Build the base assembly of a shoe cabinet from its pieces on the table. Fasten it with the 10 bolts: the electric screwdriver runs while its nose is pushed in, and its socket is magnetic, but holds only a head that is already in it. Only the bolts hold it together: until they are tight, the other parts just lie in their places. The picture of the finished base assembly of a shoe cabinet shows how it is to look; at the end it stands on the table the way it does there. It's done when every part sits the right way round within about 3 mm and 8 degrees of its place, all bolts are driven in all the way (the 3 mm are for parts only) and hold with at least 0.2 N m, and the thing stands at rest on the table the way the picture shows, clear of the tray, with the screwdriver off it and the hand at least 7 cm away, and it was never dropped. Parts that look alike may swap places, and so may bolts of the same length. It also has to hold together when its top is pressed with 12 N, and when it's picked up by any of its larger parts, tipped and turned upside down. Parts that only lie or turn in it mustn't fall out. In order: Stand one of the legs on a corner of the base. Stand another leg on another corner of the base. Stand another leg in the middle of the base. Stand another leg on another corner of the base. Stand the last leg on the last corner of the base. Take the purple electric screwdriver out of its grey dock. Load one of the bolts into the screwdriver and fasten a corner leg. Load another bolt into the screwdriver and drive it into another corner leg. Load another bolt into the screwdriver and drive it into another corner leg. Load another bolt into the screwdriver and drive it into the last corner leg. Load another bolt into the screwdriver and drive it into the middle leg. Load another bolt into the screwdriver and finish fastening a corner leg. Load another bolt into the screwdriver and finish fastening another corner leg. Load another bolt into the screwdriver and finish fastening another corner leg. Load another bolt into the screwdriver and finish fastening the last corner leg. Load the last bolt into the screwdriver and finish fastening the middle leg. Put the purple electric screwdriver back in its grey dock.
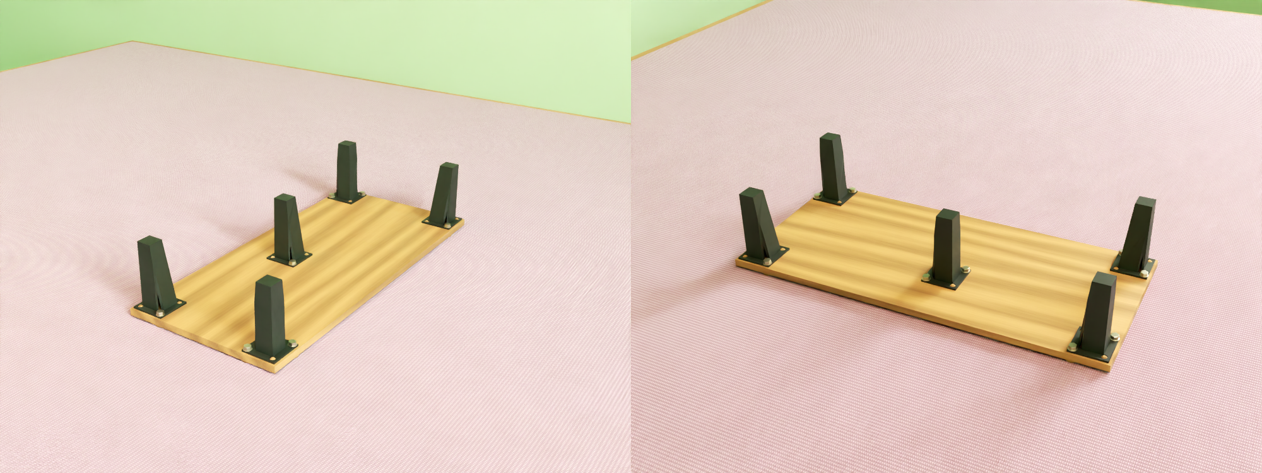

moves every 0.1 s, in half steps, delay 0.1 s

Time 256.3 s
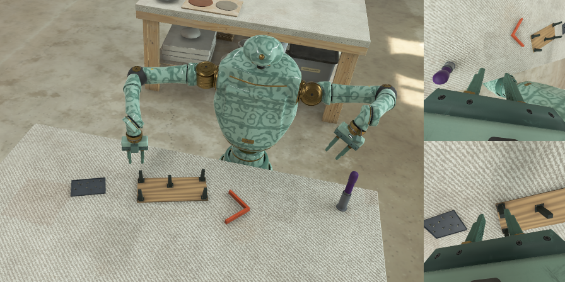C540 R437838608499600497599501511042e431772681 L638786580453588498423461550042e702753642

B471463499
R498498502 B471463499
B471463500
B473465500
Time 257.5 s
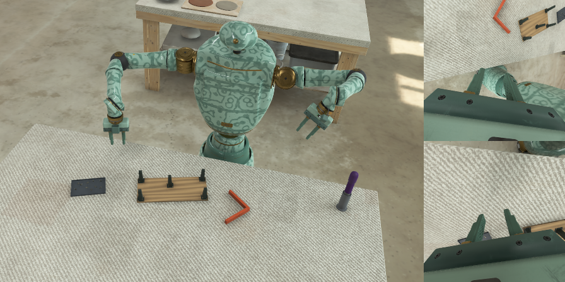C540 R415838635499600497599501511042e409772708 L616786607453588497423461550042e680753669

hold
hold
hold
hold
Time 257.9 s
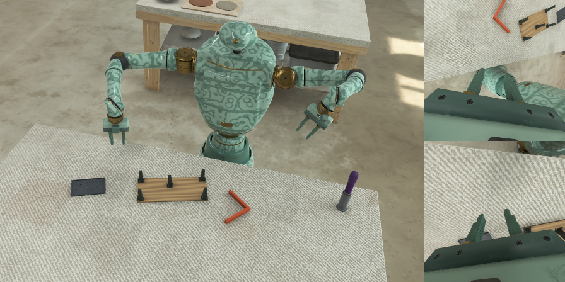C540 R415838635499600497599501511042e409772708 L616786607453588497423461550042e680753669

hold
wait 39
L502500500500500500520
L507504497500504502500
L519510490499508504500
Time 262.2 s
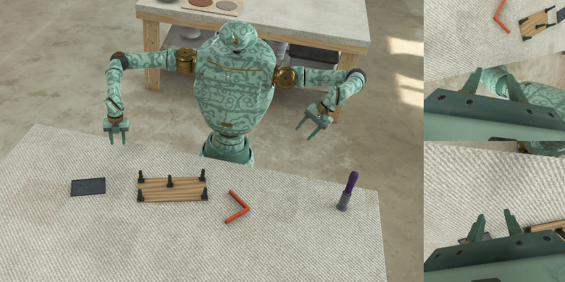C540 R415838635499600497599501511042e409772708 L616787607453588498424460551062e680753669

L535518483499514504500
L553524478498520502500
L570528470496526499500
L581530466495530495500
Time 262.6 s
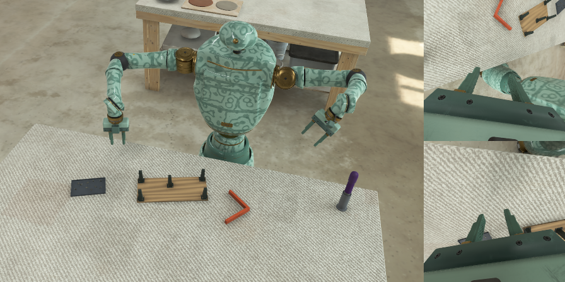C540 R415838635499600497599501511042e409772708 L627792601451587503433460562062e680754668

L583528466494528489500
L583526466493526483500e491490475
L584522460489524476500
L586518449488526470500
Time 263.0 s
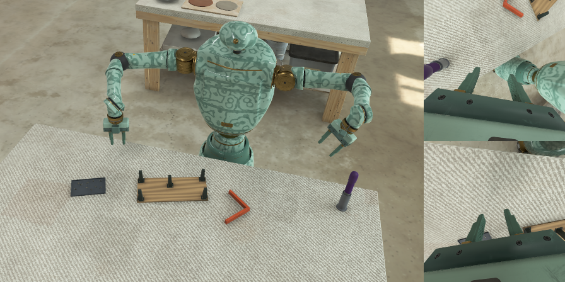C540 R415838635499600497599501511042e409772708 L643797595460591507442468575062e679755664

L579510436489524463500
L573504425489520461500
L561500425491514463500
L546498432492510469500
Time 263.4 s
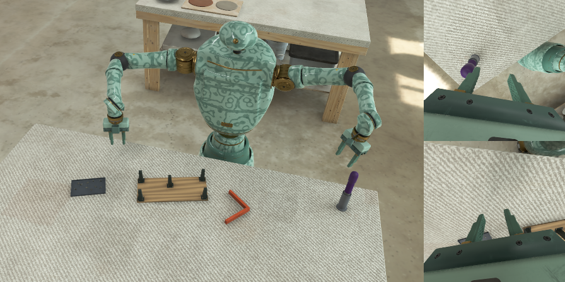C540 R415838635499600497599501511042e409772708 L661799579488599505450489586062e668739650

L531498447496506476500
L518498464497502482500
L506498480
hold
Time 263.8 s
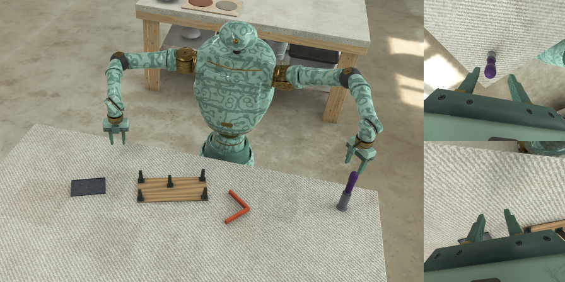C540 R415838635499600497599501511042e409772708 L665799571500600503452497588062e662736643

hold
hold
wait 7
L502502502
L507508503
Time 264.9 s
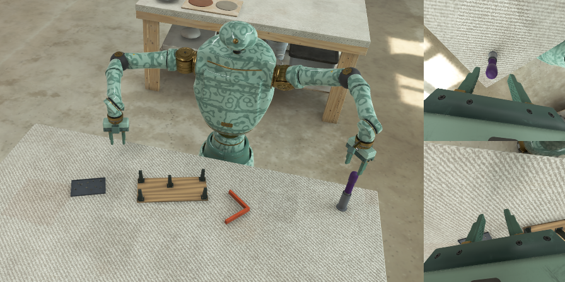C540 R415838635499600497599501511042e409772708 L665799570501600503451498587062e662736642

L511520506
L516534507
L518546509
L516556507
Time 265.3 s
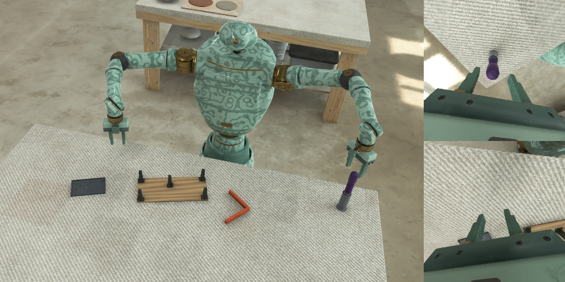C540 R415838635499600497599501511042e409772708 L668806572501600503451498587062e664740643

L511562504
L507562503
L502554502
L500542500
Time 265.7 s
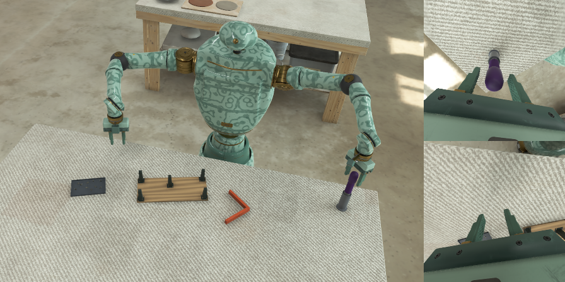C540 R415838635499600497599501511042e409772708 L669819572501600503451498587062e665745641

L498528500
L500514500
L500506500
hold
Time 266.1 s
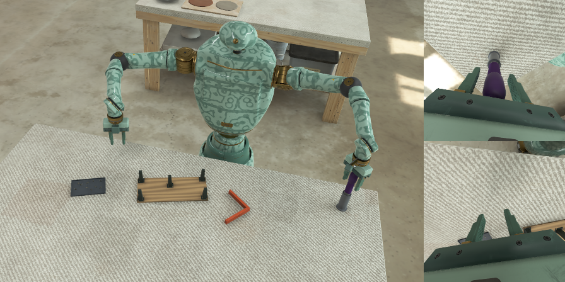C540 R415838635499600497599501511042e409772708 L669823572501600503451498587062e665747641

hold
L500498500500500500460
L500498500500500500460
L500498500500500500460
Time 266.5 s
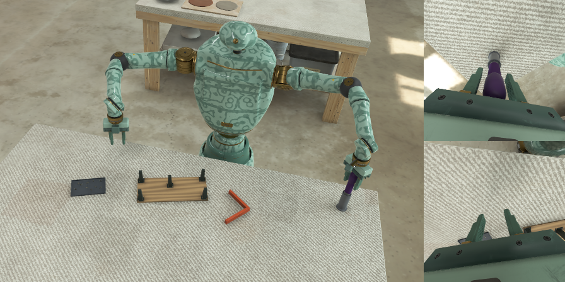C540 R415838635499600497599501511042e409772708 L669823572501600503451498587035e665747640

L500498502500500498490
L500498502500500498490
L500498502500500500490
hold
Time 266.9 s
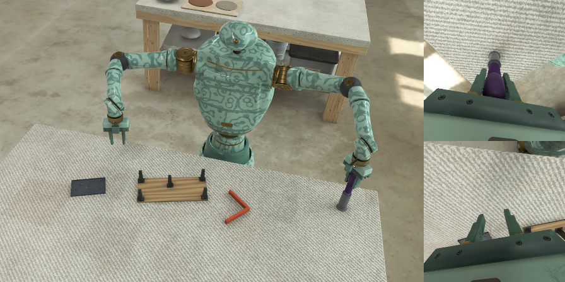C540 R415838635499600497599501511042e409772708 L669823572501600503451498587035e665747641

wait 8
L500496500
L500492500
L500480500
L500462502e504492509
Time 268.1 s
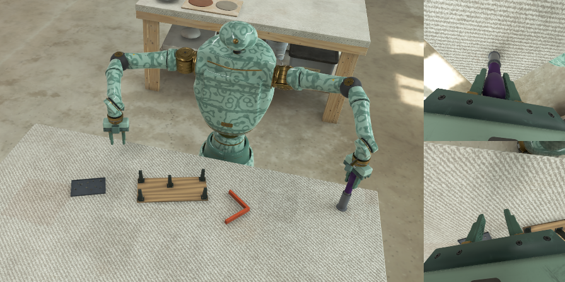C540 R415838635499600497599501511042e409772708 L669823572501600503451498587035e665746641

L500444502
L500430500
L500416500
L501408504
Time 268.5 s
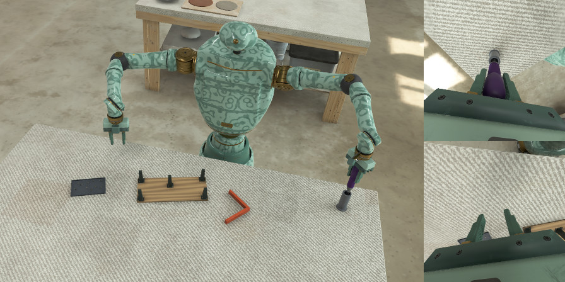C540 R415838635499600497599501511042e409772708 L669810572501600503452498587035e665741643

L501408504
L501420504
L500438502
L500458500
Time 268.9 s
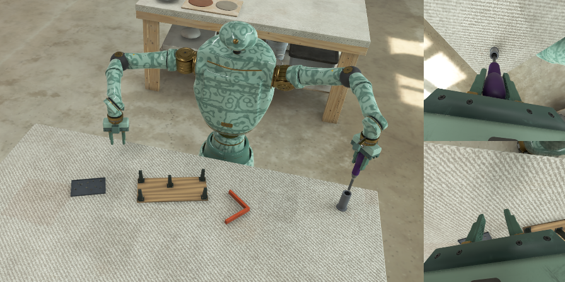C540 R415838635499600497599501511042e409772708 L670793572501600503451498587035e662734644

L500476498
hold
hold
hold
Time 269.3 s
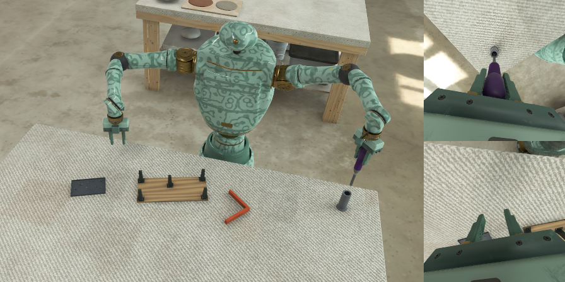C540 R415838635499600497599501511042e409772708 L670789572501600503451498587035e661732644

hold
B500499500
B503493500
L498496502 B507482500
B511471500
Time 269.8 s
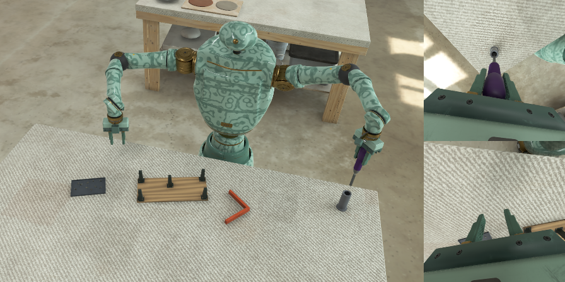C540 R413837634499600497599502511042e405772708 L668789572501600503451498587035e657732643

B514460500
B517451501
B520445501
B522442500
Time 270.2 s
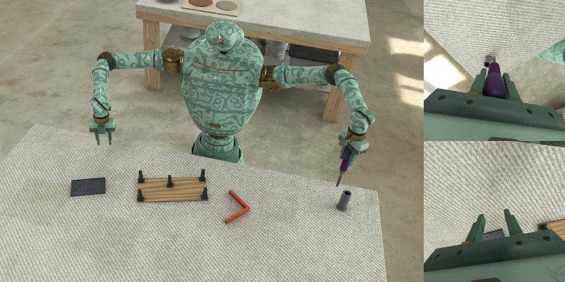C540 R393838632499600497599502511042e384772705 L648789570501600503451498587035e636732641

B522440500
B522441501
B520444501
B518451500
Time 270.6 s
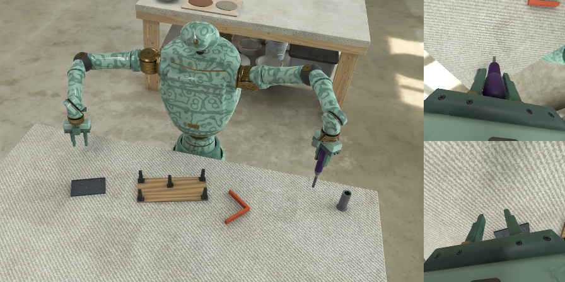C540 R366838628499600497599501511042e357772701 L621789566501600503451498587035e610732637

B515459500
B511470500
B507482500
hold
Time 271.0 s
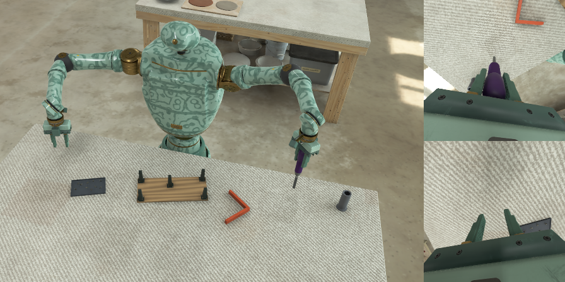C540 R351838625499600497599501511042e345772699 L606789564501600503451498587035e597732635

hold
hold
hold
hold
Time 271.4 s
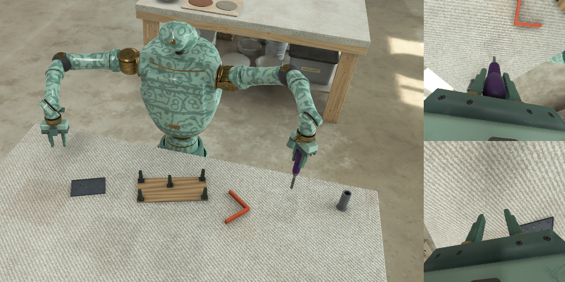C540 R349838625499600497599501511042e343772699 L605789563501600503451498587035e595732635

hold
hold
hold
hold
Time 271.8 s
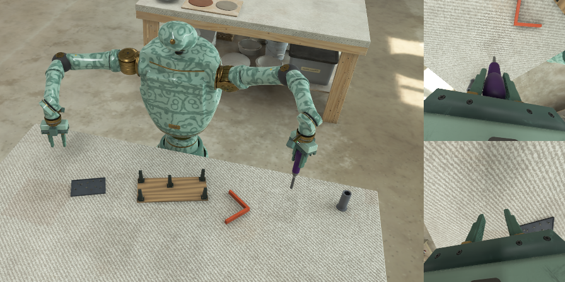C540 R349838625499600497599501511042e343772699 L604789563501600503451498587035e595732635

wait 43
R502500500500502500467
R507502493500506500500
R517506481500514500500
R531510462502528500500
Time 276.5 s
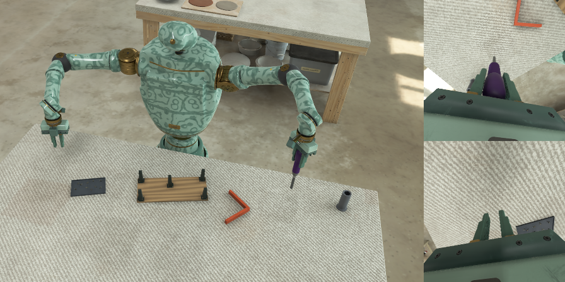C540 R350838624499600497600501508008e343772696 L604789563501600503451498587035e595732635

R545514445502540500500
R554518429502548500500
R563522421504554499500
R565522421504558499500
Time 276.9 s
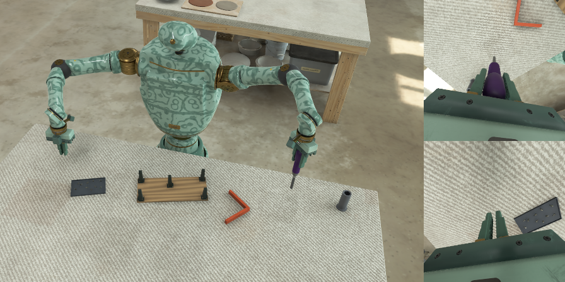C540 R361842611499600500597501477008e347776680 L604789563501600503451498587035e595732635

R566522420502558500500
R566522418500558500500 L499498506498496500500
R563522421500556500500 L500500512498488502500
R558518430500550502500 L501502526495472505500
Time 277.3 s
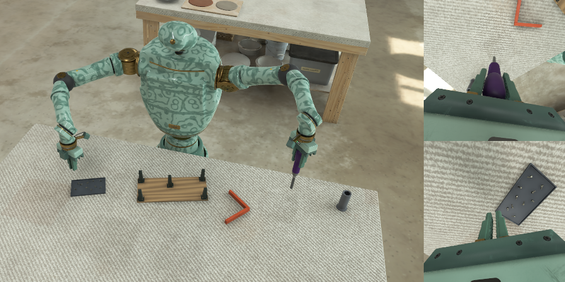C540 R375847593500600503579502438008e356779660 L604789564501600502449499586035e597733637

R550514442500544502500 L500508541491458508500
R534508463500530500500 L495512552490446510500
R520504478498518500500 L489518561490436514500
R508502490498508500500 L483524560492434514500
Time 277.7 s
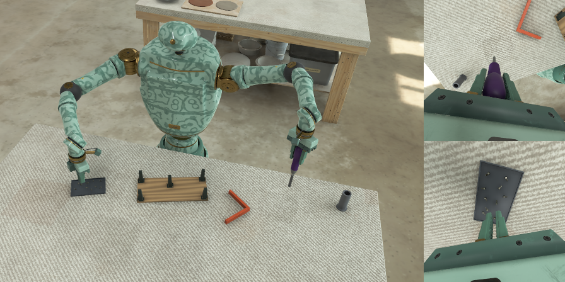C540 R384850581500600504558503419008e365781650 L604792573495600495423500564035e608739652

L476528557494438513500e534538571
L468534557499440514500
R498498500 L456540559501438518500
L443544555503438518500
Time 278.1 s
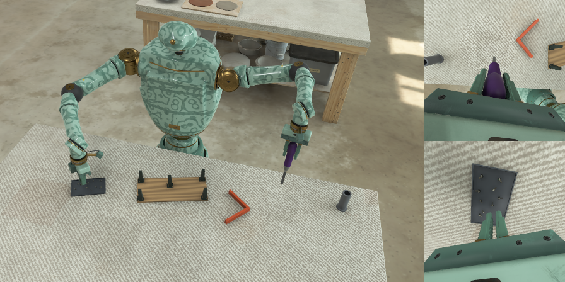C540 R385850580500600504557503418008e365781649 L598799585489598487403492523035e613745666

L434546549505444517500
L420546541510454519500
L411540533512462518500
L402536522511472516500
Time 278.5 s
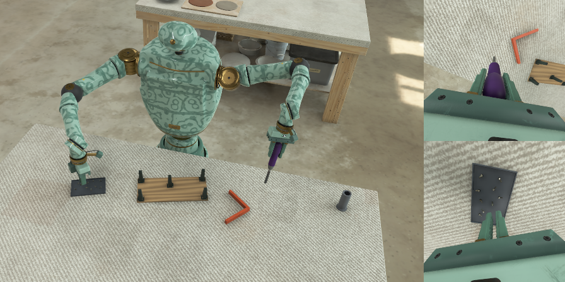C540 R385850580500600503557503418008e365781649 L582810594482597486404479484035e614746670

L395532514511480514500
L391526506510490512500
L393518504510498510500
L390510500508504509500
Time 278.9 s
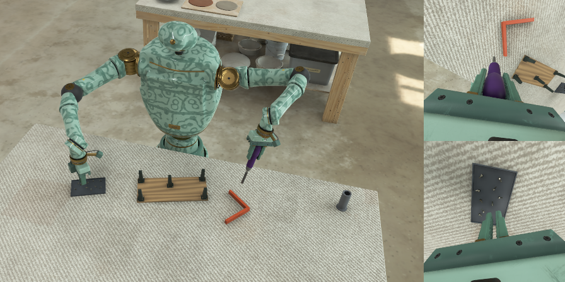C540 R385850580500600503557503418008e365781649 L560817596474596491409473470035e615759659

L387504497505510507500e473630409
Re502492498 L387496493503514507500
L386488491501520506500
L389484492498526502500
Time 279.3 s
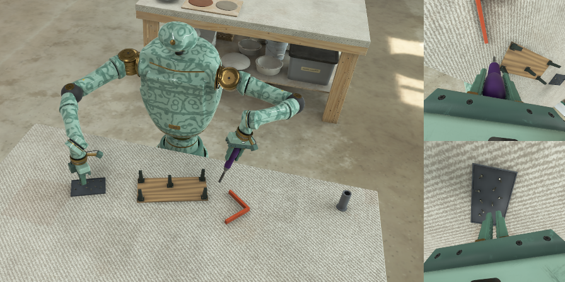C540 R385850580500600503557503418008e365780649 L536817595469595497408469476035e606783639

L390484490498528500500
L393478485494532501500
L398472487492536501500
L400464490492538500500
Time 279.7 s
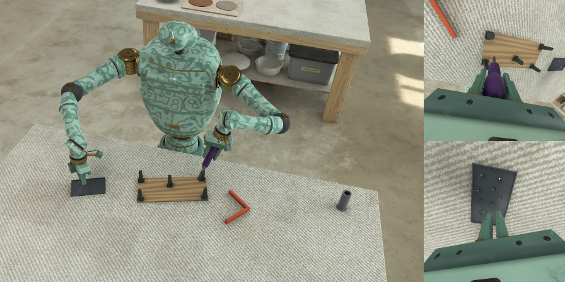C540 R385850580500600504557503418008e365780649 L515814593469595502405469495035e592789623

L400458490489542496500
L404456489487546496500
L413454490487550494500
L417452491486552492500
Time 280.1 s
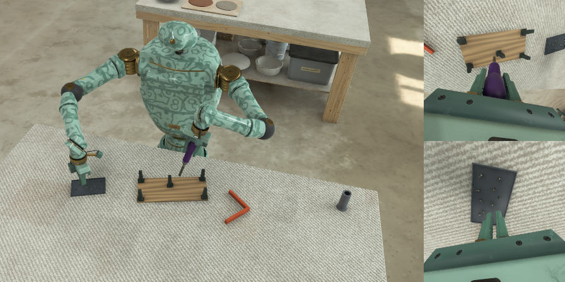C540 R385850580500600503557503418008e365780649 L492806590474596504409474532035e567780605

L417448489486556490500
L416448487488558488500
L422450486491560483500
L432452486491558483500
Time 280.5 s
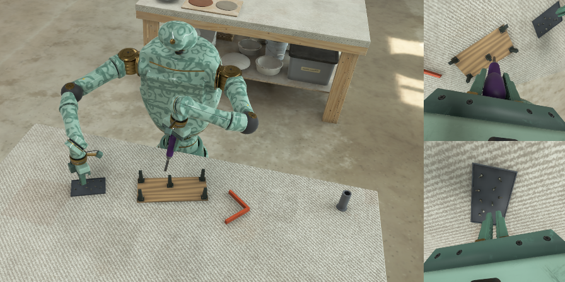C540 R385850580500600503557503418008e365780649 L476797588483598504425484564035e552768600

L443454486493554483500
L459462487495542487500
L474472491496528491500
L489484494497514496500
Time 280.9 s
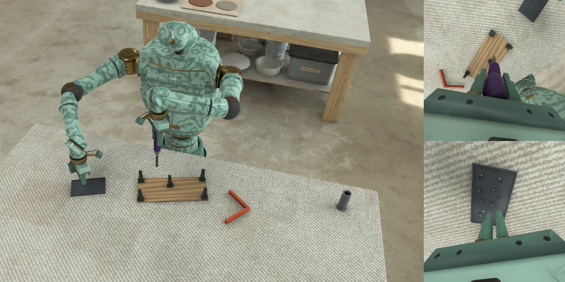C540 R385850580500600503557503418008e365780649 L463787585499600503456497590035e531750601

L495492497500506498500
hold
hold
hold
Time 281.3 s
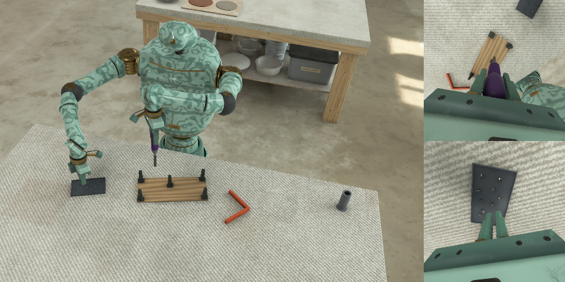C540 R385850580500600504557503418008e365780649 L461786584501600503460498592035e529749601

hold
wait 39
R504498501500498500503
R511498502500494500503
R523498502500486500503
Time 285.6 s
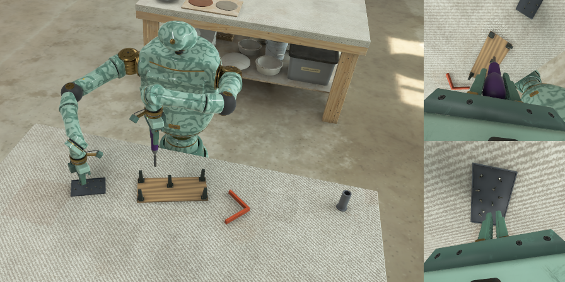C540 R386850580500600504558503418008e365780649 L461786584501600503460498592035e530749601

R537498503500474500503
R549498503500464500503
R554498504500462500497
R550498505500466500500
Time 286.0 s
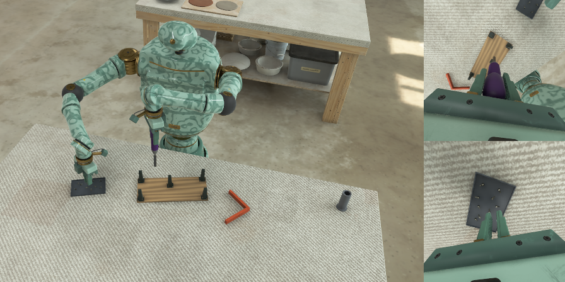C540 R394850581499600504573503432011e367781647 L461786584501600503460498592035e530749601

R535498504500476500500
R521498502500486500500
R511498502
hold
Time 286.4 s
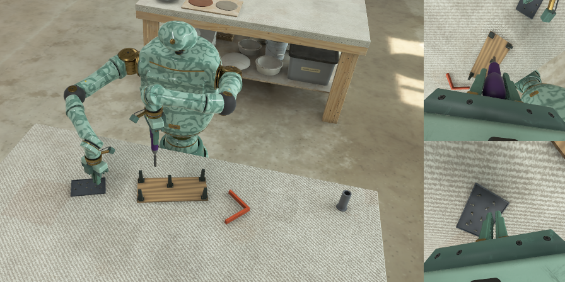C540 R401850582499600503583503445007e369781646 L461786584501600503460498592035e530749601

hold
hold
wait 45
R500502500
R500508502
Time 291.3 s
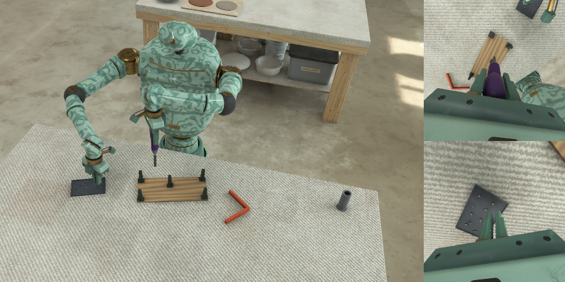C540 R401850582499600503583503444007e369781646 L461786584501600503460498592035e530749601

R500518502
R500530502500502500500
R502536502
R500536502500502500500
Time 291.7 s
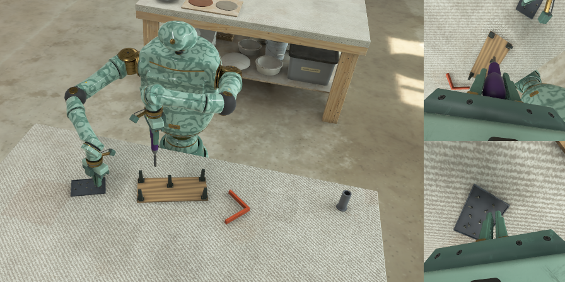C540 R401855582499600504583503444007e370785646 L461786584501600503460498592035e530749601

R500528502
R500518502
R500508500
R500504502
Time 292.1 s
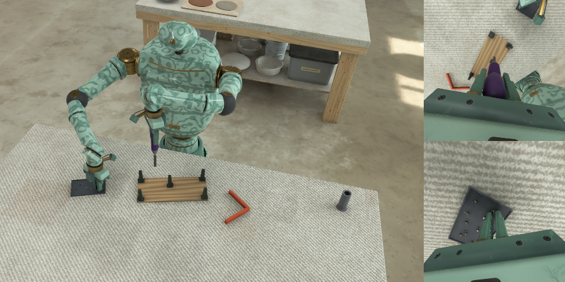C540 R401861582499600504582503443007e371787646 L461786584501600503460498592035e530749601

hold
hold
hold
hold
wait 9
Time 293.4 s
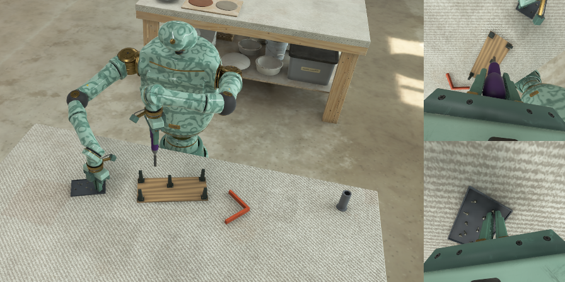C540 R401861582499600504582503443007e371787646 L461786584501600503460498592035e530749601

hold
R500502502500500500493
hold
hold
hold
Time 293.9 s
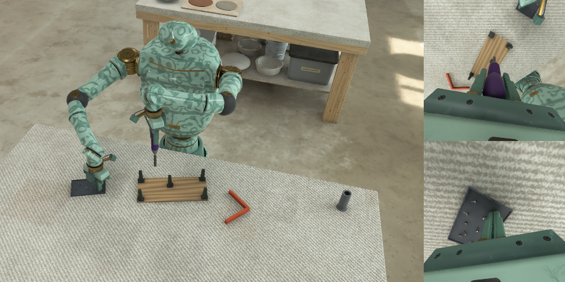C540 R401861582499600504582503443002e371787646 L461786584501600503460498592035e530749601

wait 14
R500500502
R498494502
R500482502500500498500
R506468501499502494500
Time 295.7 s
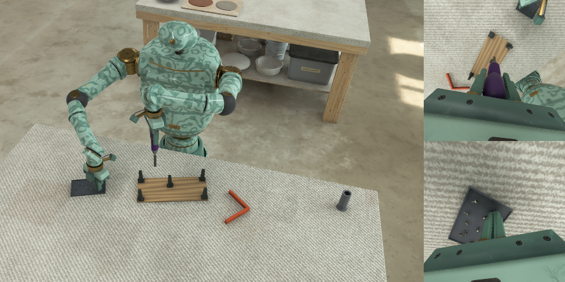C540 R401859582500600504582502443002e370786646 L461786584501600503460498592035e530749601

R517462503497504486500
R530460509495504474500
R543466514493508461500
R556476516490512449500
